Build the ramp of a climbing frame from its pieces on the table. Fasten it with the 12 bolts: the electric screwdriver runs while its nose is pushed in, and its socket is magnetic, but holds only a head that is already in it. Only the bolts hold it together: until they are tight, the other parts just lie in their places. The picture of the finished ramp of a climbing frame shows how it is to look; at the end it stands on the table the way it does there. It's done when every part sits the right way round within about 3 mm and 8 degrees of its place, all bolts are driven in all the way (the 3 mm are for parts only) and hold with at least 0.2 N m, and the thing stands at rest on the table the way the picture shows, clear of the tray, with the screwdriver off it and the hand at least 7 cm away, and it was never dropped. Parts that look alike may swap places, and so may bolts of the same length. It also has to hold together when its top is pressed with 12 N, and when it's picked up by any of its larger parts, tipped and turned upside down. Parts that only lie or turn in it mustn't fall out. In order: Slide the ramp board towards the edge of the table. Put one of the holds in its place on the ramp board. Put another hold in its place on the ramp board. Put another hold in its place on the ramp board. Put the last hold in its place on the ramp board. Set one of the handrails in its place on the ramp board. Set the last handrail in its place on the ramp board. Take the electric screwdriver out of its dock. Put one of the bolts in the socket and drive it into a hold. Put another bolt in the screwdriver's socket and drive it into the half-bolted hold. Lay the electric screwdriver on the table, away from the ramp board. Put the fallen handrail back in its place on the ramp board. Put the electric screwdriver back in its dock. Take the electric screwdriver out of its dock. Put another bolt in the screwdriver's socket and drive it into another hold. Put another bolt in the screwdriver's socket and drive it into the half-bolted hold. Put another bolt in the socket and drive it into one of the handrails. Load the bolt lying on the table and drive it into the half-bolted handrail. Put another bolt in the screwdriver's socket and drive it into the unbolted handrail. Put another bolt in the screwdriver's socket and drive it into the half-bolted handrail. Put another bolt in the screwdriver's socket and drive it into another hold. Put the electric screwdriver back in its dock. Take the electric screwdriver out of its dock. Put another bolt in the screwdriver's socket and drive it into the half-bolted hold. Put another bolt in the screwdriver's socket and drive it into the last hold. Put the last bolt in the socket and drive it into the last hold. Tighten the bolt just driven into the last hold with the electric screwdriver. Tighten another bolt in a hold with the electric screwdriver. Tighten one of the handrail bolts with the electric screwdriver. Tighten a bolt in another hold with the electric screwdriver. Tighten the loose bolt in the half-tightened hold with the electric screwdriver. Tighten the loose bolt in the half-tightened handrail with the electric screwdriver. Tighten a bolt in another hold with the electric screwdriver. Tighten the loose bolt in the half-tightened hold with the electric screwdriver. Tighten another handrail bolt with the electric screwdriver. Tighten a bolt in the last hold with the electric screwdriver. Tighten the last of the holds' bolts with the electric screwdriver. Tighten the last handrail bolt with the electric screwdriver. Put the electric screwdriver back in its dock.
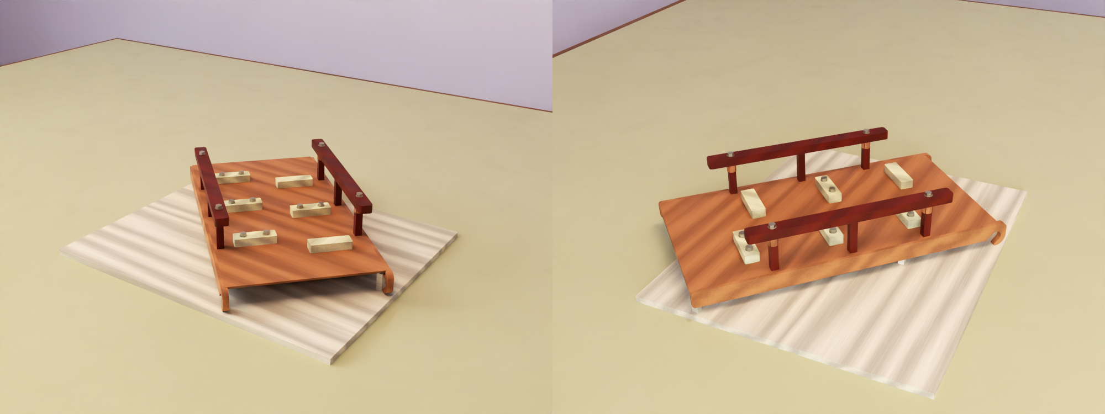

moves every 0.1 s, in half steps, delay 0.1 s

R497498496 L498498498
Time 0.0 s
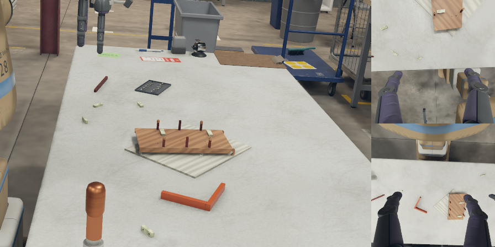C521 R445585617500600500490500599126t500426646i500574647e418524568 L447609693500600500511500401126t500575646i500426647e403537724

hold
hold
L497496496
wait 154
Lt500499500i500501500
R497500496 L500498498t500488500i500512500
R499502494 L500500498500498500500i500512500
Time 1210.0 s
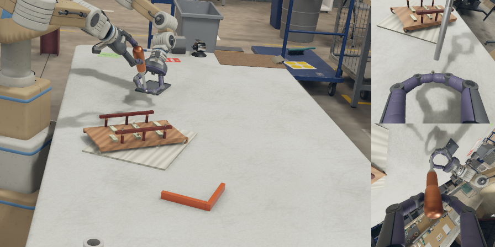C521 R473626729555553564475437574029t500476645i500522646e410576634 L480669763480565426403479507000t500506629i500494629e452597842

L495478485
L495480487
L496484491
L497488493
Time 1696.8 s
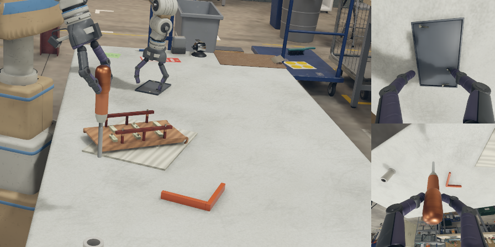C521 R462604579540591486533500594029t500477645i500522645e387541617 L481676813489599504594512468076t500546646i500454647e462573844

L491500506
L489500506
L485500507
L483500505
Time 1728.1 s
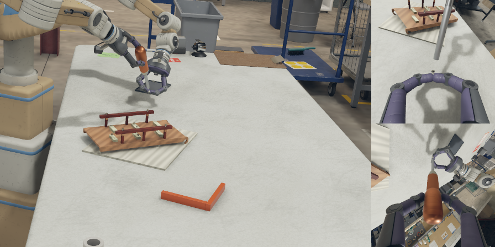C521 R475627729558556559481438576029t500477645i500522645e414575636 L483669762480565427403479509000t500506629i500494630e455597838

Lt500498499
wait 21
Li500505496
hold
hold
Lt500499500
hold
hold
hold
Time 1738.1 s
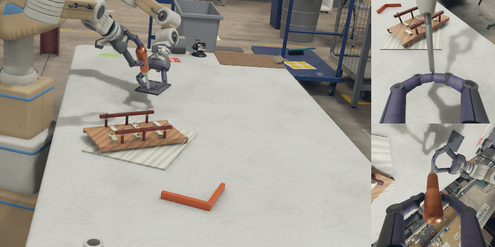C521 R476627729558562553500434575029t500477645i500522645e417572640 L482664758480565426403500526000t500506629i500494630e456595839

R502494500509534537500
R502496500509534535500 L498494500
R500496498509534535500
R498496498509534535500 L498494498
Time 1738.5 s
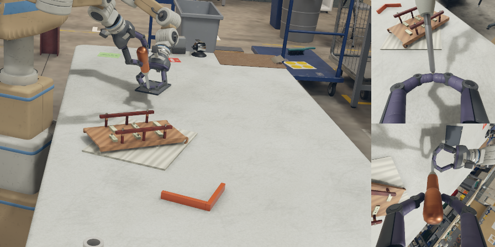C521 R477627729552573545534434567029t500477645i500522645e422568646 L483664758480565426403500526000t500506629i500494630e456595839

R497496496511536535500e516480532
R497498496511536535500
R498496498511534535500 L497496496
R498494500510530531500
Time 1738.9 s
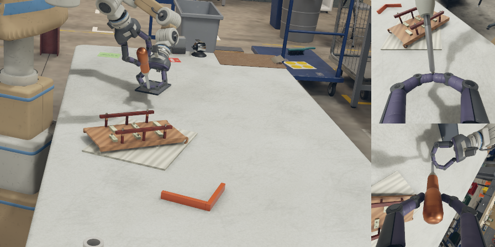C521 R477628728543582538564442550029t500477645i500522645e425564653 L483664758480565426403500526000t500506629i500494630e456595840

R496496499508524521500
R496498499504514511500
R496498499501506506500 L496494499
Li500506496
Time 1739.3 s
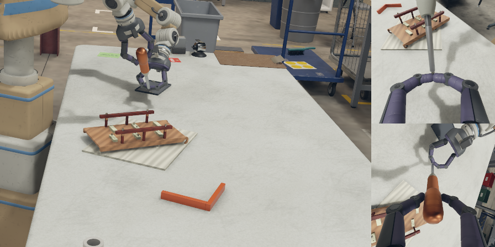C521 R477627728536586536580451536029t500477645i500522645e427563656 L483664758480565426403500526000t500506629i500494630e456595839

hold
hold
L498498498
L498498500
hold
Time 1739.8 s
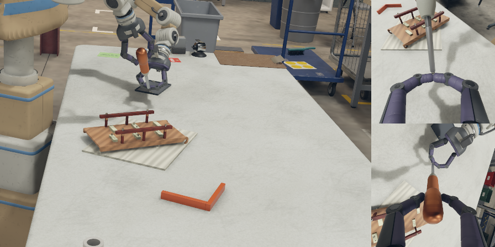C521 R477628729535587536581453535029t500477645i500522645e427563657 L483664758480565426403500526000t500507629i500494630e456595839

hold
L496498499
hold
hold
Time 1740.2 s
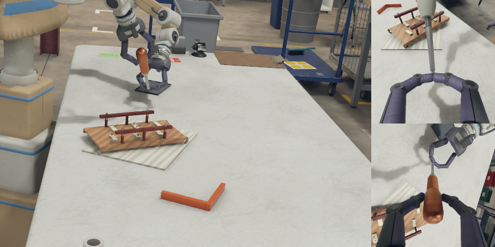C521 R477628729535587536581453535029t500477645i500522645e427563657 L483664758480565426403500526000t500507629i500494630e456595839

hold
hold
hold
L496498501
hold
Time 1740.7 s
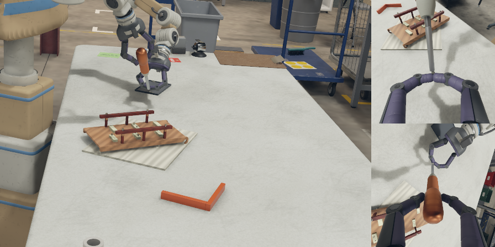C521 R477628729535587536581453535029t500477645i500522645e427563657 L483664758480565426403500526000t500507629i500494630e456595839

hold
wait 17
L498498500
L498502502
L496504503
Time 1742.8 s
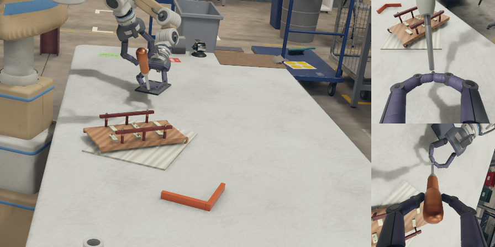C521 R477628729535587536581453535029t500477645i500522645e427563657 L483665758480565426403500526000t500507629i500494630e456595839

L497504505
R496496499501498496500 L497504507
R496496499498492490500 L497502505501498504500
R493496497494482481500 L496502503504492509500
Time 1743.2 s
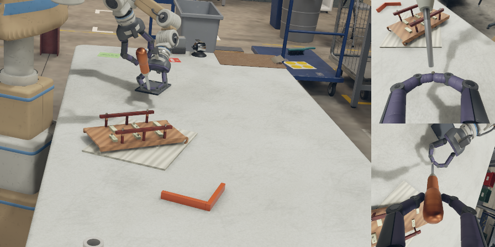C521 R477628729536586536580451536029t500477645i500522645e427563657 L483666760480565426403500526000t500507629i500494630e455595839

R493496497490468467500 L495504505505486515500
R493496497488460458500 L493506507506484519500
R491494498487456452500 L493506507506482521500
R491496498487454452500e478518457 L494504503506484519500
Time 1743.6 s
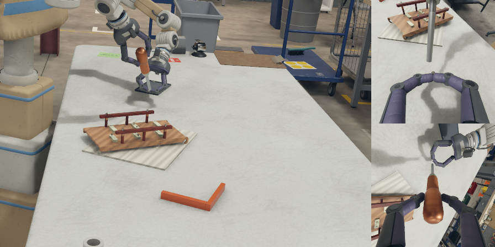C521 R476628729547579539556439556029t500477645i500522645e425565652 L482668761480565427402488517000t500507629i500494630e455596839

R491498498486454450500 L494504503505488513500e500498492
R493498497486454450500 L494502501501492508500
R493496495488456449500
R493500495490462457500
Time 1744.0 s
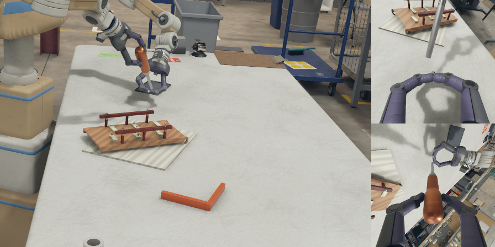C521 R476627729557567547518433572029t500477645i500522645e420569643 L482669762480565427403479509000t500507629i500494630e454596839

R495496497494472469500
R496494499496482480500
L498496500
hold
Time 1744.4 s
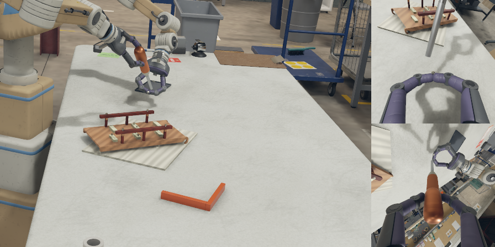C521 R475627728561556556486438577029t500477645i500522645e414575637 L482669762480565426403479508000t500507629i500494630e454597839

hold
hold
hold
hold
hold
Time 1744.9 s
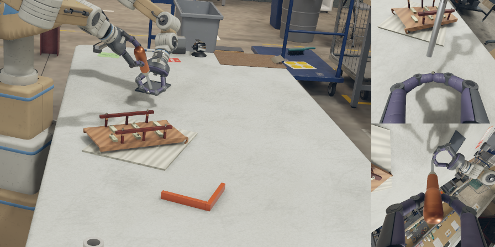C521 R475627728561556556486438577029t500477645i500522645e414575637 L482669762480565426403479508000t500507629i500494630e454597839

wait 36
R498494498
R497492494
R495480483
R490464469498500498500
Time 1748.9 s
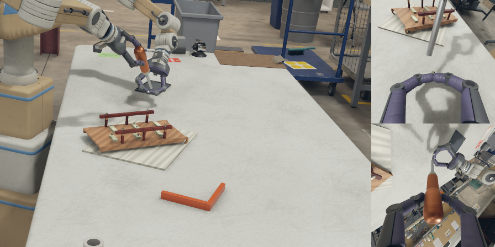C521 R475627728561556556486438577029t500477645i500522645e414575636 L482669762480565426403479508000t500507629i500494630e454597839

R485454454492498500500
R486450439486496501500
R489454433480494502500e480432471 L496496501502502498500
R492456428476492503500 L497496505501504496500e503494495
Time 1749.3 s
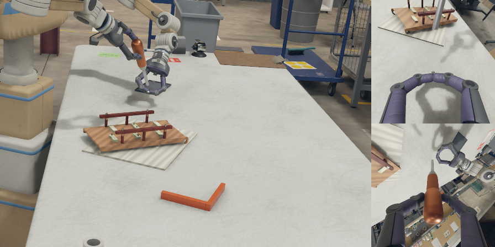C521 R473618718560560553484443581029t500477645i500522645e410567630 L482669762480565426403479509000t500507629i500494630e454597839

R495464430474492503500 L497496519505512485500
R497462429472492503500 L498494535509524472500
R495470432472492503500 L498498551513536461500
R497466431472490503500 L500494563515546452500
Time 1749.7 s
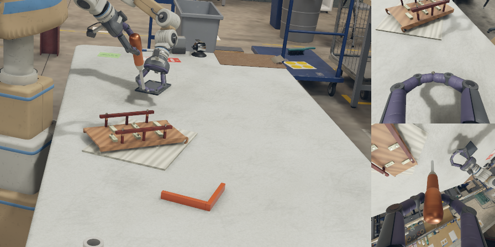C521 R472613705556568546481456588029t500477645i500522645e406554626 L482669765480569430402489516000t500507629i500494630e455594841

R497468431472490505500 L501494569519552450500
R499468431472490505500 L502496573521556449500
R498472433472492505500 L501496571520560454500
R498476435471492508500 L501496571522562457500
